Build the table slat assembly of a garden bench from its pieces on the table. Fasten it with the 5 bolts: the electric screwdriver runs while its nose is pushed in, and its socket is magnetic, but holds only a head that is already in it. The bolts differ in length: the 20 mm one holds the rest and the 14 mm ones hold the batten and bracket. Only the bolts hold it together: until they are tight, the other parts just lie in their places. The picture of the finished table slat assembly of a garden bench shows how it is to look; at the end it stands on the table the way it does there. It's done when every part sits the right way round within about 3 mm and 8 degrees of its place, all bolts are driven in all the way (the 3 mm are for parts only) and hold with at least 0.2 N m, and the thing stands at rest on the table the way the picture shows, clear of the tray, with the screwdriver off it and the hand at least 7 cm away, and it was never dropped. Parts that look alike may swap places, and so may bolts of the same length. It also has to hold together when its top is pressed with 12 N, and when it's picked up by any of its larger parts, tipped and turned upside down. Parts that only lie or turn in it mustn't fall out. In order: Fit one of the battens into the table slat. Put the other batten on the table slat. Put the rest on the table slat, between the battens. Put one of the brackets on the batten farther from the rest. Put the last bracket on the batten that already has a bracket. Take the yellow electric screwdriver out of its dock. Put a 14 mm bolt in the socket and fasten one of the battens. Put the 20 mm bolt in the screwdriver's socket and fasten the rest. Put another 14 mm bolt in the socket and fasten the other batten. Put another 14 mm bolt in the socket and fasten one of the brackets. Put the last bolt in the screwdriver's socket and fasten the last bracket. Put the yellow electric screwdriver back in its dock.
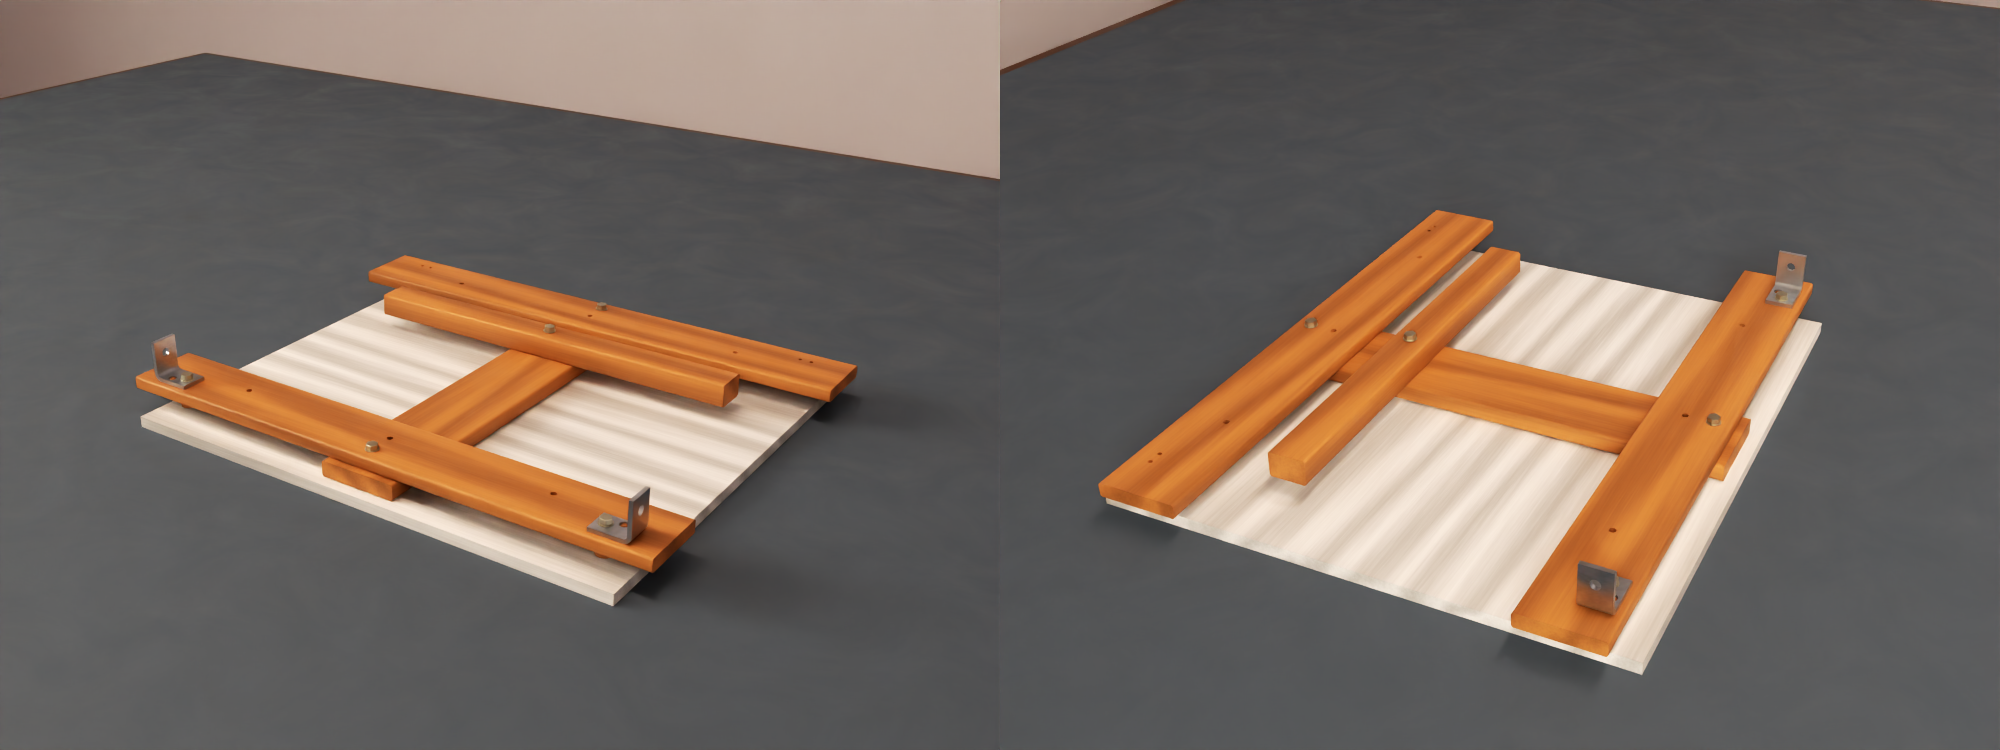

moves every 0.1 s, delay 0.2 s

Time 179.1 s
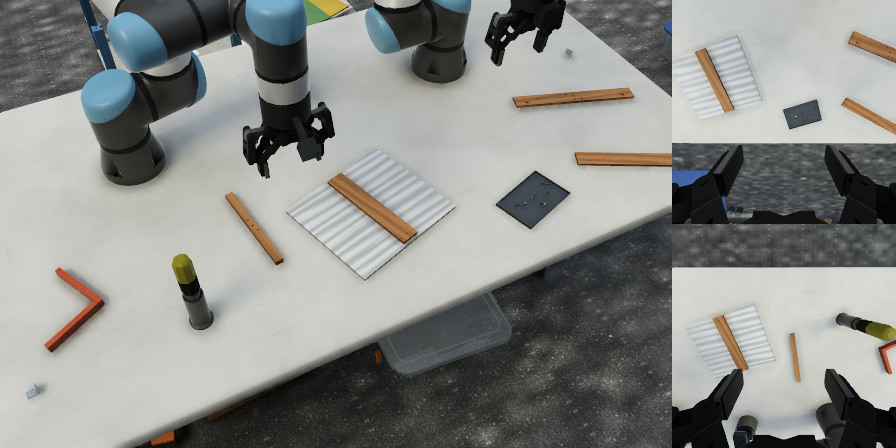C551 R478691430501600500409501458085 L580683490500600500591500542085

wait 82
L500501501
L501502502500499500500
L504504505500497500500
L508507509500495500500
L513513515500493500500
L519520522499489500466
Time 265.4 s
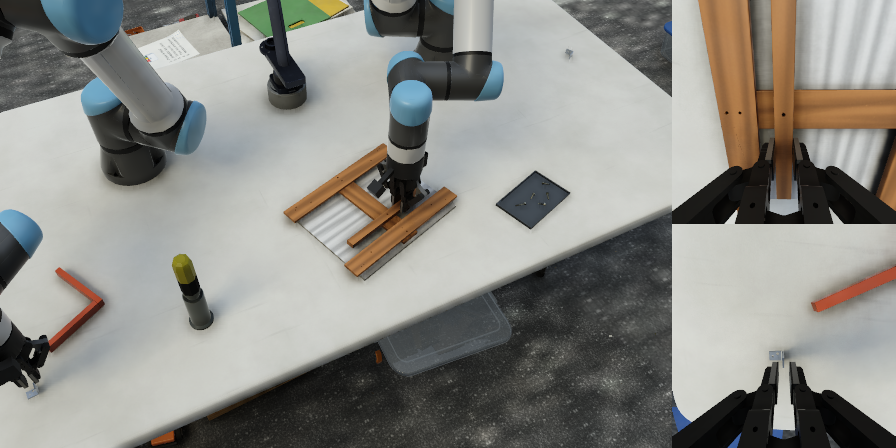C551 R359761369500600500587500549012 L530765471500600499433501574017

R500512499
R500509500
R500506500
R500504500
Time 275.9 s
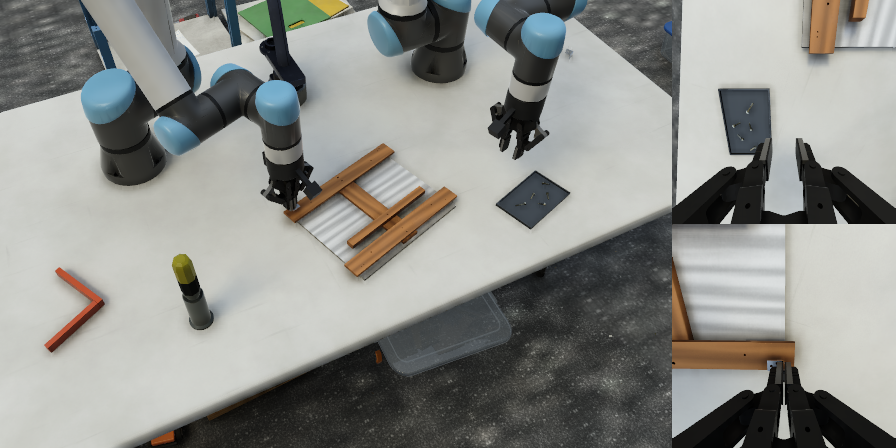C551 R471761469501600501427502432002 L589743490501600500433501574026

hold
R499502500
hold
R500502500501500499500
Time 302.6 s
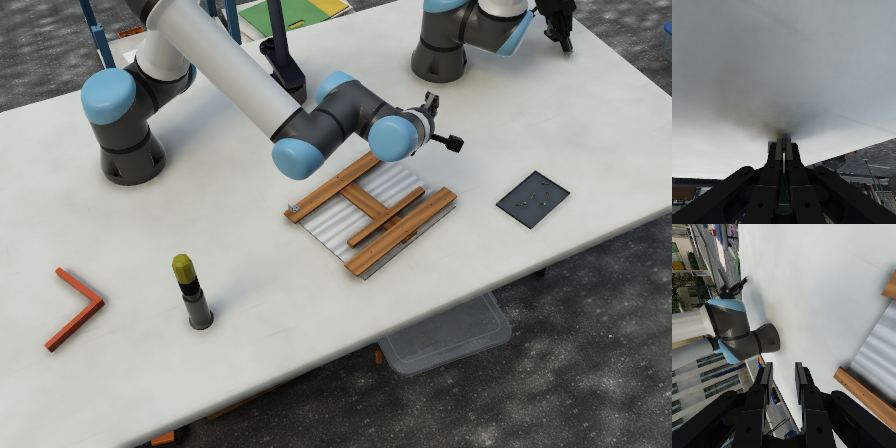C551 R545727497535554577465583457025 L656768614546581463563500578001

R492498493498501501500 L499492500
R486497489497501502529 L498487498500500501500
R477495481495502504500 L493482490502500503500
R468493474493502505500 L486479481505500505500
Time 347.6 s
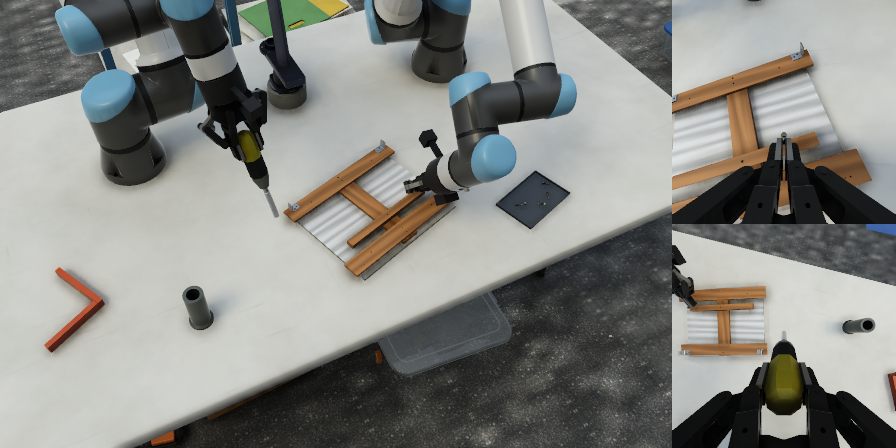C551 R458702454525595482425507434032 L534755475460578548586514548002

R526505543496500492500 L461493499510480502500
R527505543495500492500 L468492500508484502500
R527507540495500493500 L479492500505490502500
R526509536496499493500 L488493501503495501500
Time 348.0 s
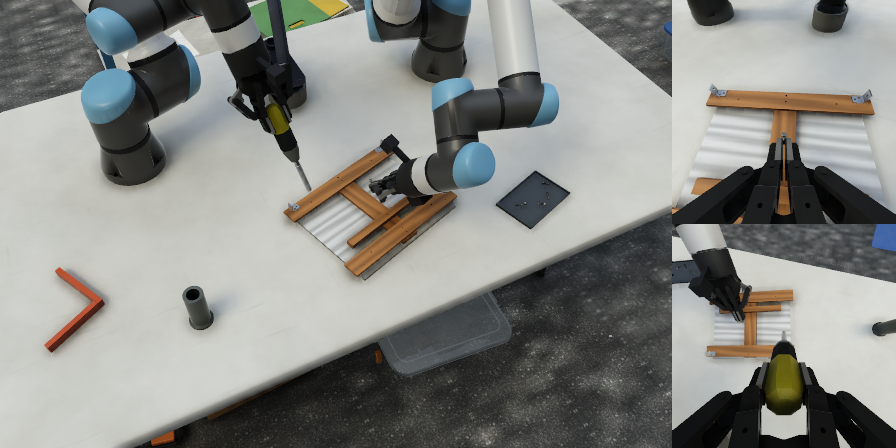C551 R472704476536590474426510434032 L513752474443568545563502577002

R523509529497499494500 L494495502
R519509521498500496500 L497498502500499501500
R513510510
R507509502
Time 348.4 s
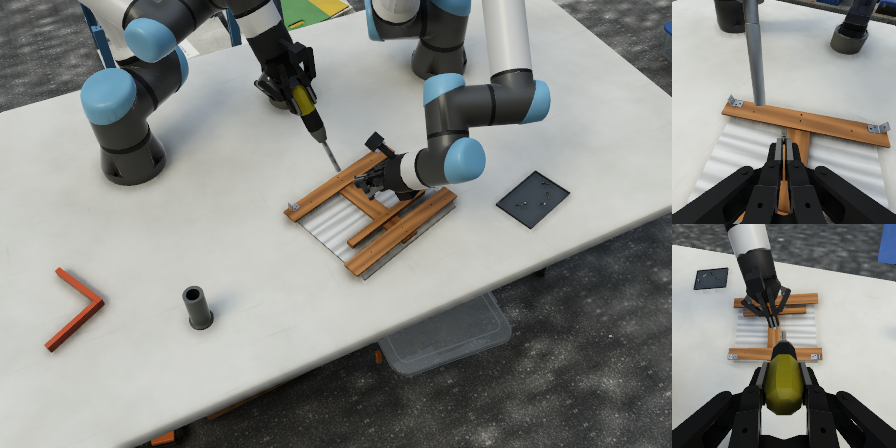C551 R482708490543585469427512433032 L508749475439566544558500581002

R504506499500499499500
R502503499
hold
hold
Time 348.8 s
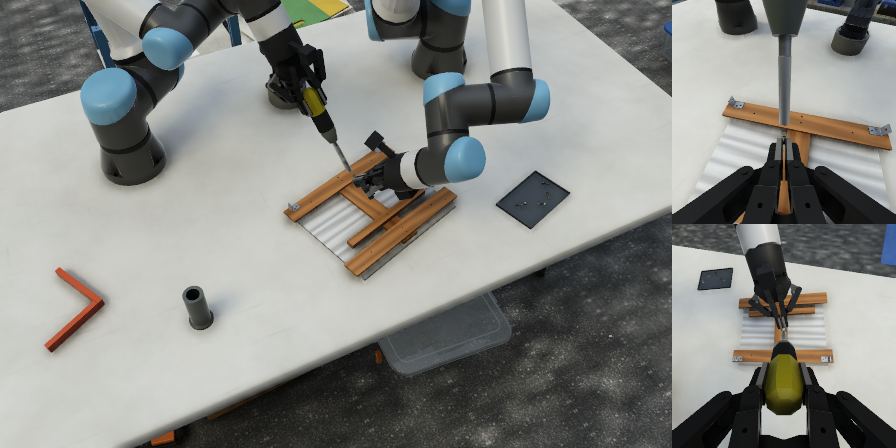C551 R485712491544584469428513432032 L508750475438566543558500582002

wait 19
L500499500
L501497499
L500496500
L499497501
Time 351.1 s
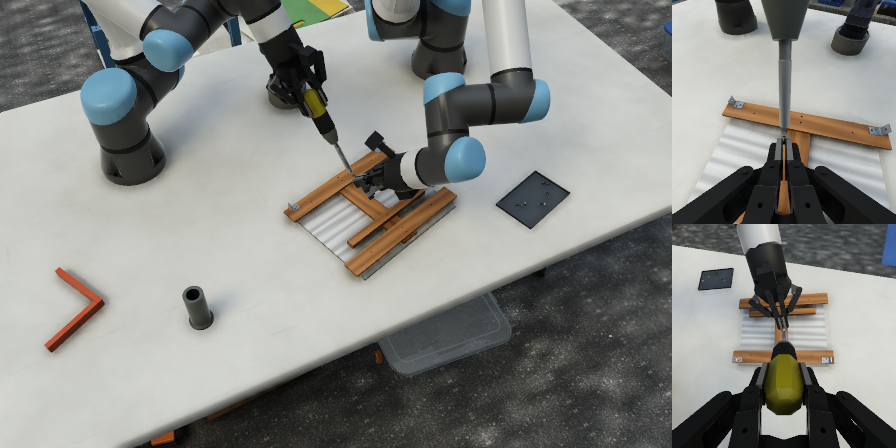C551 R485712491544584469428513432032 L508749475438566543558500582002

L498498501
L499498501
L499498501
L499498500
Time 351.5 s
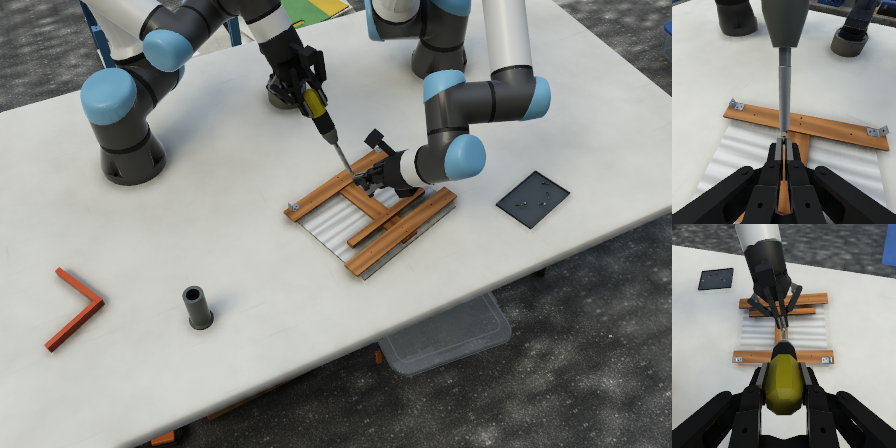C551 R485712491544584469428513432032 L508748475438566543558500582002

R500500500498497501500
R500500500496493503500
R500500500495490504500
R501500500494490504500
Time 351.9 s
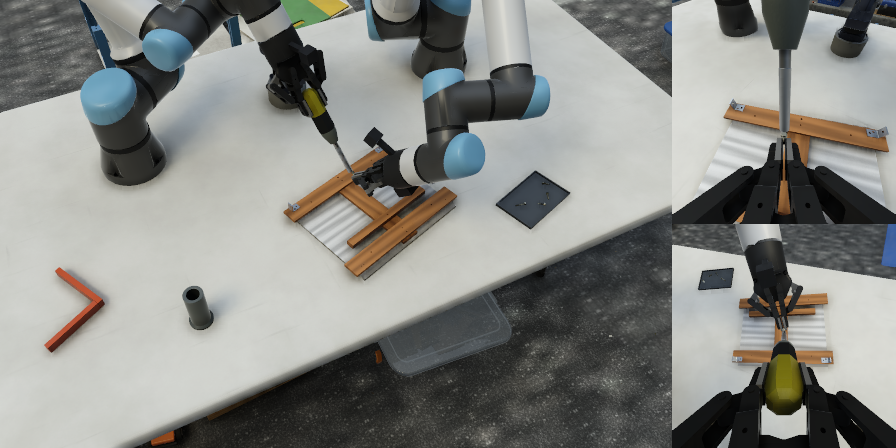C551 R485712491544584468430511430032 L508748475439566543558500582002

R501499500494490503500
R500499500494490503500
R500499500496493502500
hold
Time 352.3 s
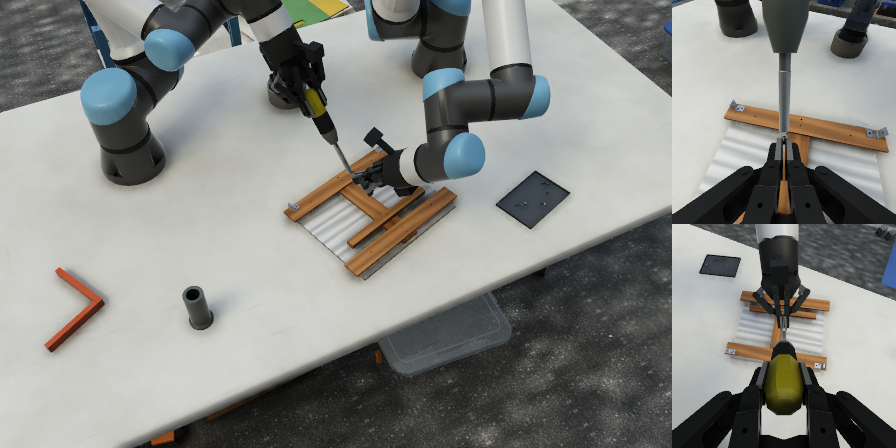C551 R485712491543584468441500419032 L508747475438566543558500582002

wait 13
L500501500
L501501499
hold
hold
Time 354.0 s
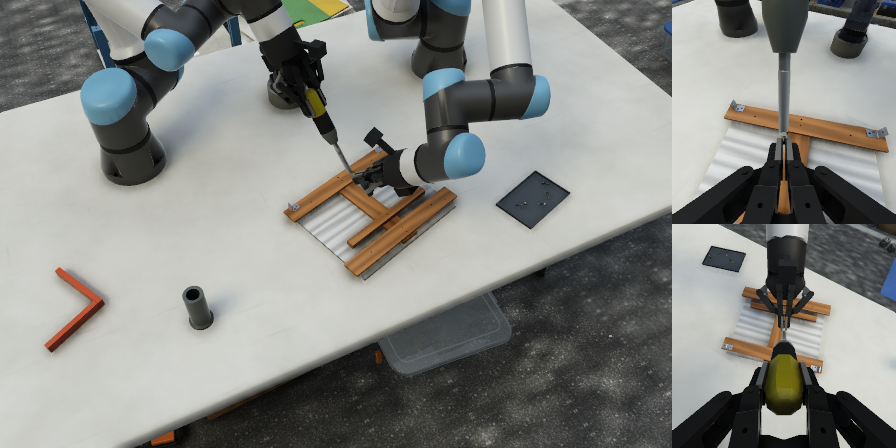C551 R485712491543584468444497417032 L508748475438566543558500582002

hold
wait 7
L499499502
R500499501499498500500 L498498503
R500499500496493502500
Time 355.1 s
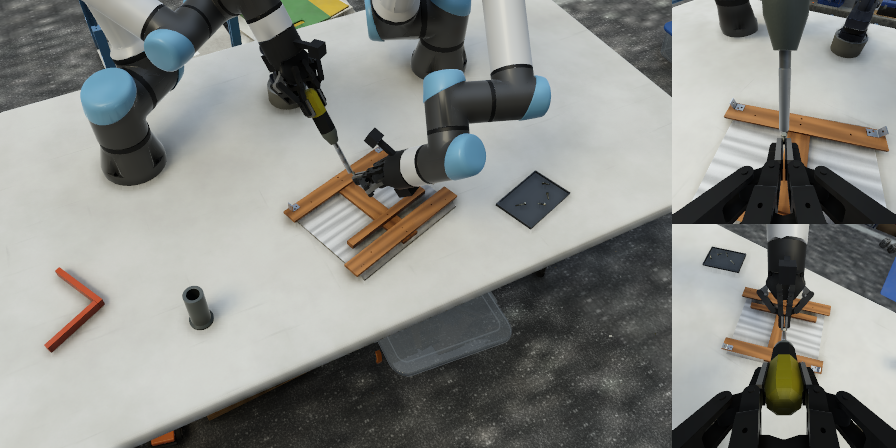C551 R485712491544584468444498417032 L508748475438566543558500582002

R500499500493489503500
R501500500493487504500
R501499500493487504500
R501500500493487504500
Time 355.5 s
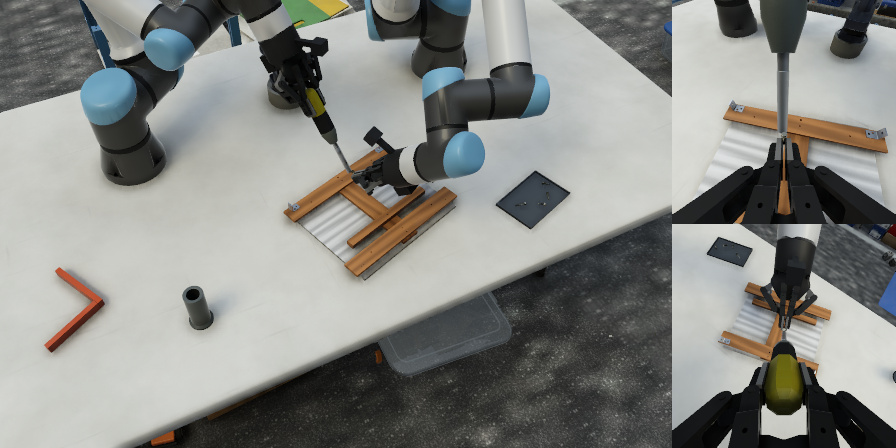C551 R485712491543584468456488411032 L508747475439566543558500582002

R500500500493489503500
R500500500496493501500
hold
R501499500
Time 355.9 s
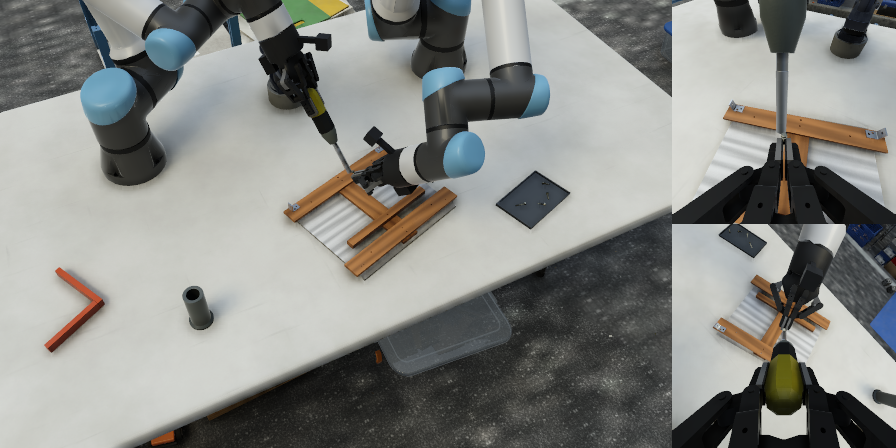C551 R485712491543584467471478407032 L508747475439566543558500582002

hold
hold
hold
hold
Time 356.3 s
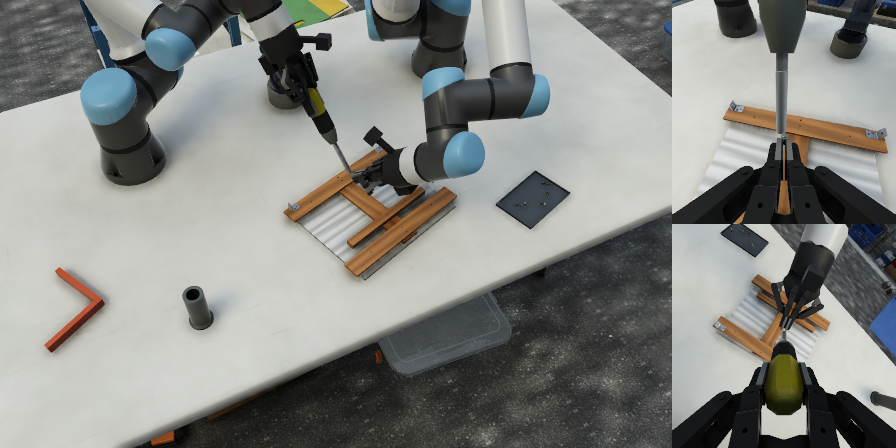C551 R485712491543584467472478407032 L508747475439566543558500582002

hold
hold
hold
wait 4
L500501499
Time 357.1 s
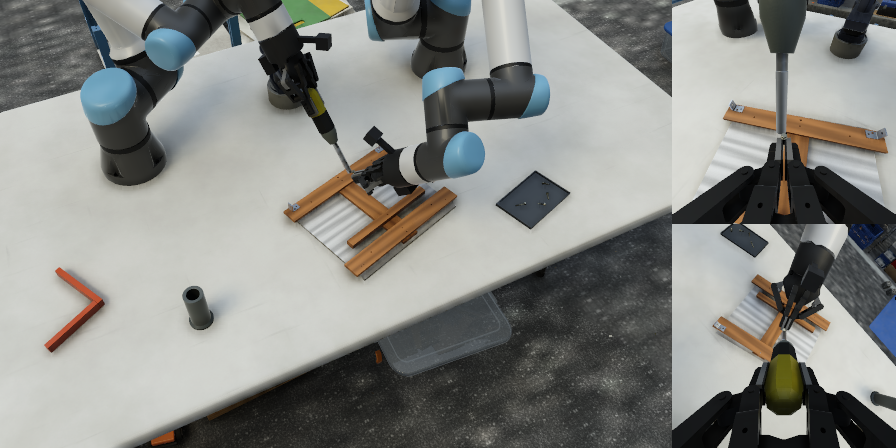C551 R485712491543584467471478407032 L508747475439566543558500582002

L501502499
hold
hold
hold
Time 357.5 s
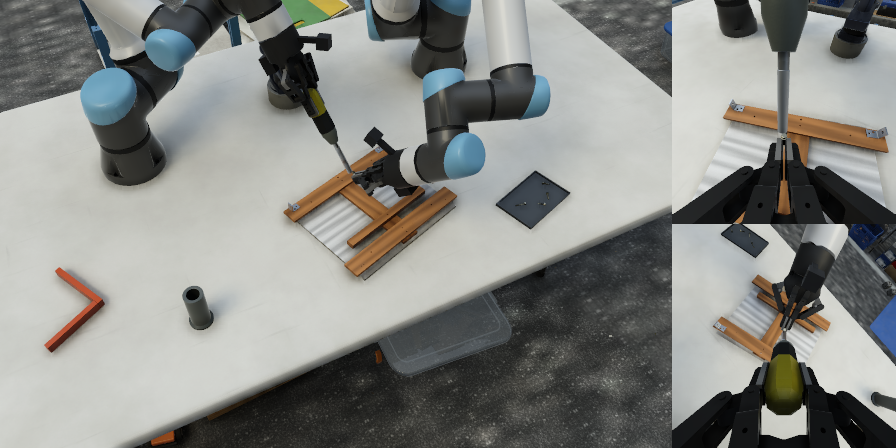C551 R485712491544584467472479407032 L508748475438566543558500582002

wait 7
L499499500
L498498501
R500500500498496502500 L498497501
R500500500495491503500
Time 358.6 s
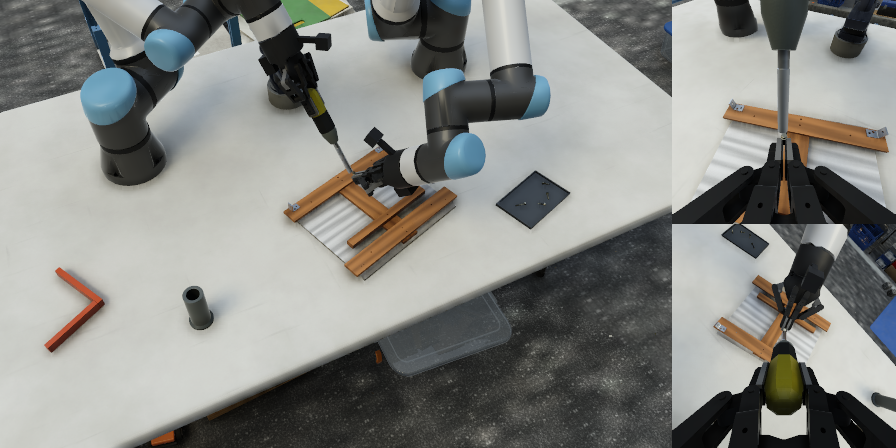C551 R485712491544584467471478407032 L508748475439566543558500582002

R500500500493488504500
R500500500493487504500
R501500500493487505500
R501500500493487504500
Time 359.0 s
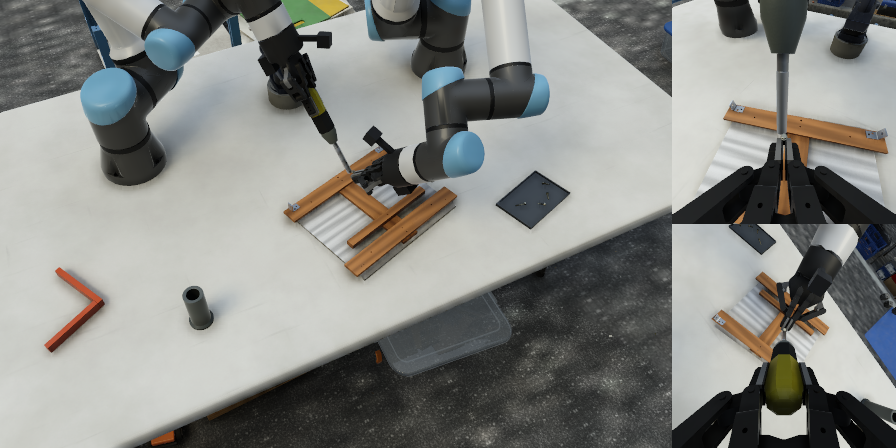C551 R485712491543584467486470406032 L508747475439566543558500582002

R500500500495491503500
hold
hold
R501500500
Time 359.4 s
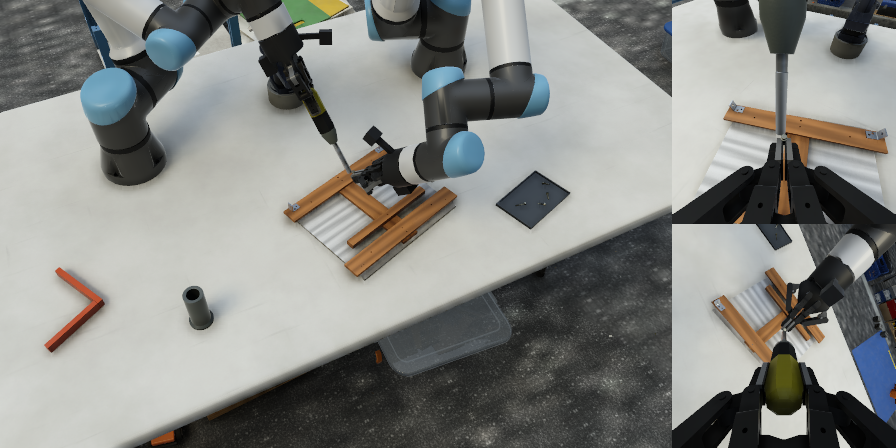C551 R485712491543584466502462408032 L507747475439566543558500582001

hold
hold
hold
hold
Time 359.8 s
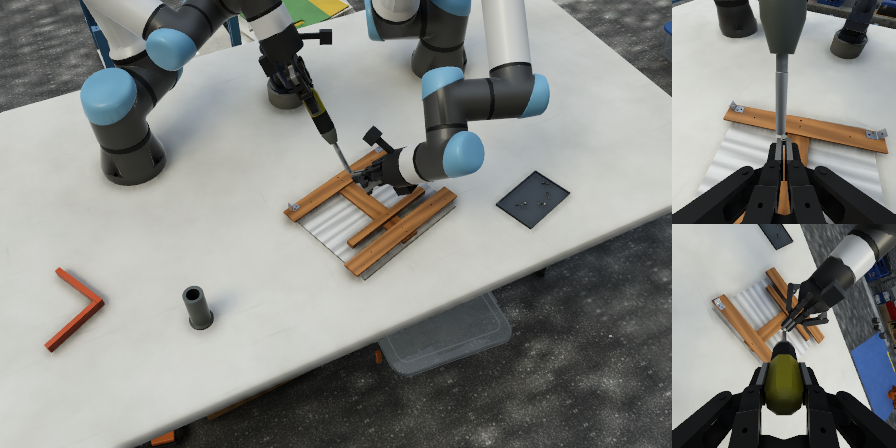C551 R485712491543584466502462408032 L508747475439566543558500582001

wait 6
L500501500
L501502499
L501502499
hold
hold
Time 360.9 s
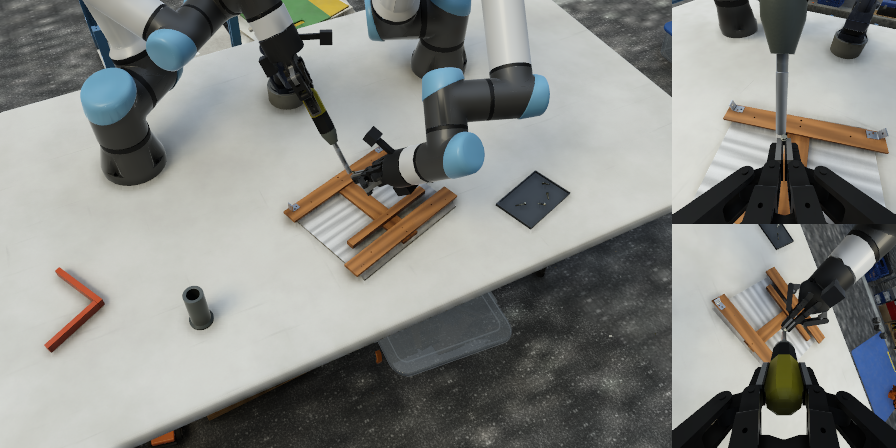C551 R485712491543584466502462408032 L508748475438566543558500582001

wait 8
L500499500
L499499501
L499498501
R500499500499498500500
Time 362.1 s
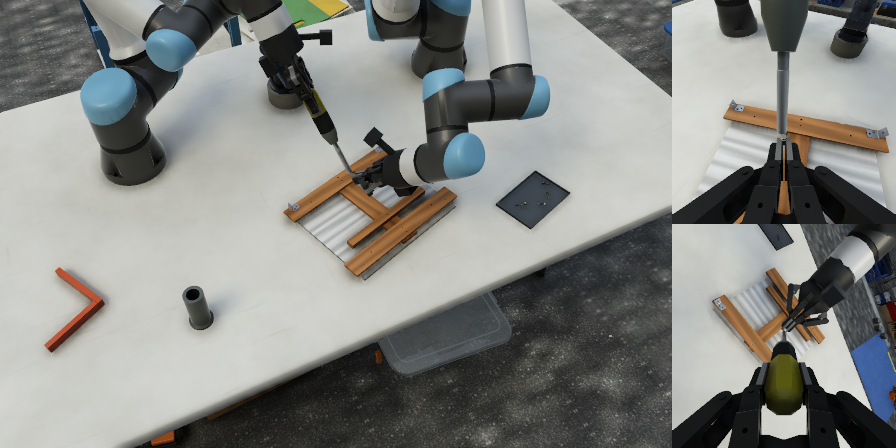C551 R485712491543584466502462408032 L508747475438566543558500582001

R500499500496493502500
R500500500494489504500
R500500500493488504500
R500500500493487504500
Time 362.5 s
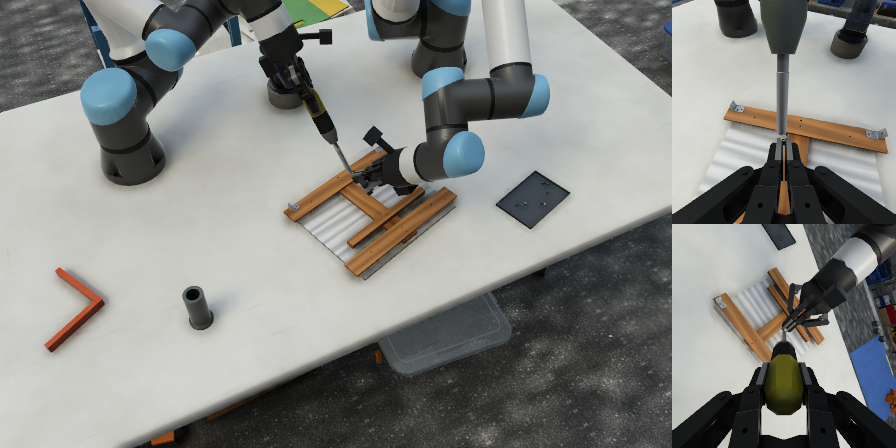C551 R485712491543584467509459409032 L508747475439566543558500582001

R500500500493487505500
R500499500494489504500
R500499500496494502500
hold
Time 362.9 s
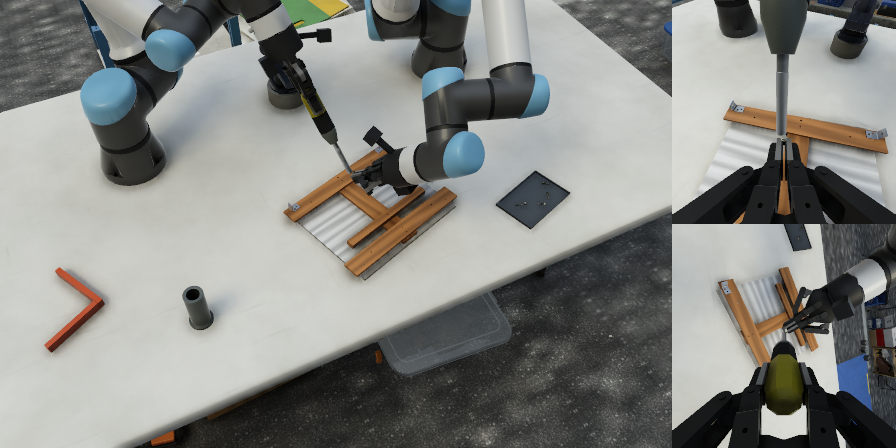C551 R485712491544583466529451418032 L508747475439566543558500582002

hold
hold
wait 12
L500500500500500500514
L500500500500500500505
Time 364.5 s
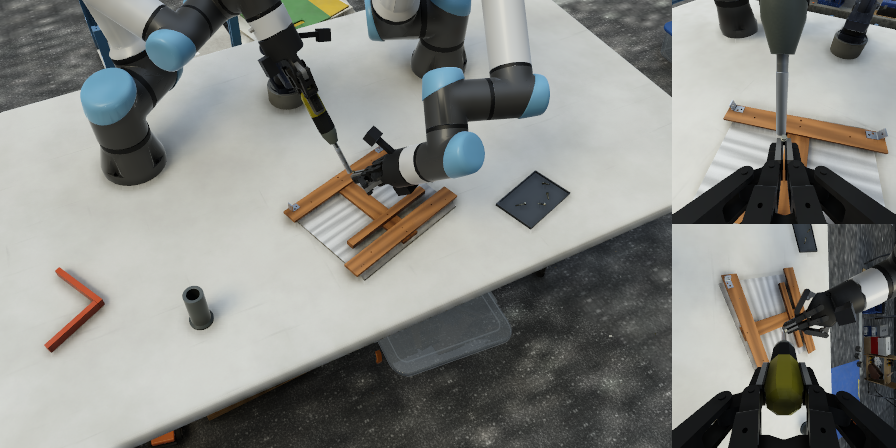C551 R485712491544583466532450420032 L508747475438566543558500582002

hold
hold
L500499500
L501499499
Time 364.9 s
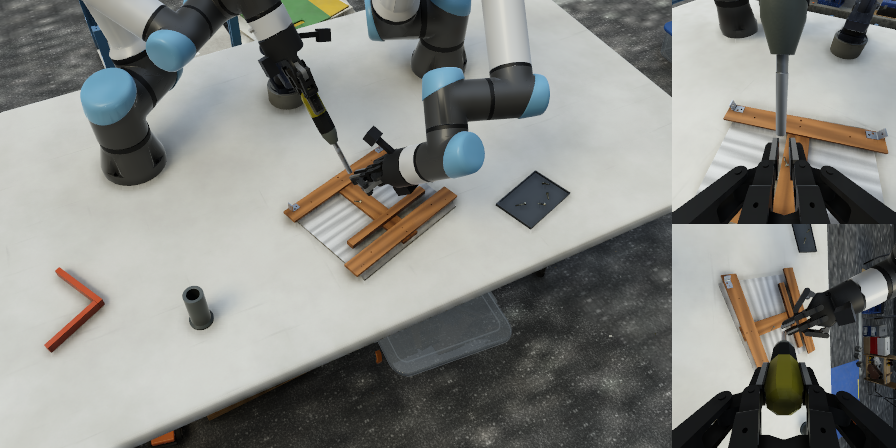C551 R485712491544583466532450420032 L508747475438566543558500582011

L503499497
L507500496
L508506498
L506518503
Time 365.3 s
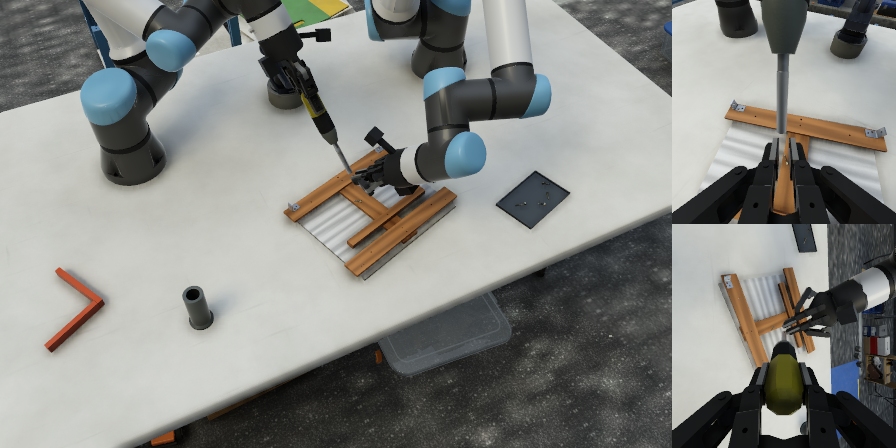C551 R485712491544583466532450420032 L509747474438566543558500582011

L503528507500500499500
L502532509
R501500500500500501500 L501527508499500499500
R502500501501500502500 L500519505
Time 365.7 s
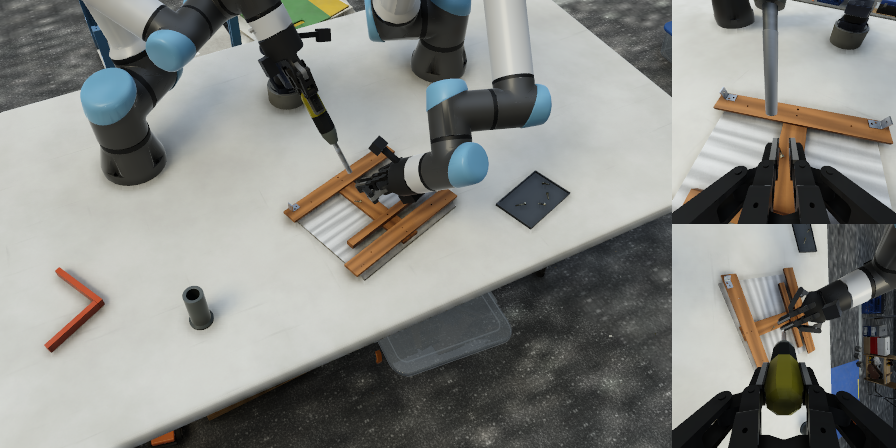C551 R485712491544583466532450420032 L511757477439566544558500582011

R503501501503500503500 L500511502
R504501501504500506500 L500506501
R507502501506500509500 L500503500
R509503502508500511500 L500501500
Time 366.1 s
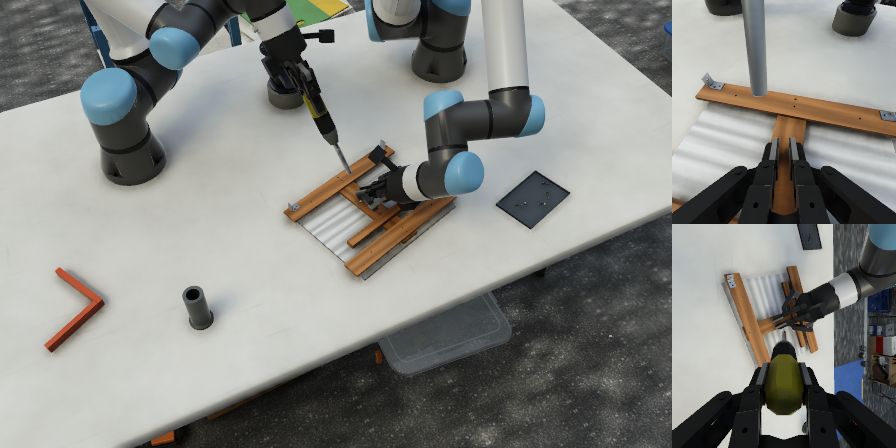C551 R487713491539587469535455418032 L511763478439567543558500582011

R510503502509500512500
R511503502509500513500
R510504502509500512500
R510504503509500512500
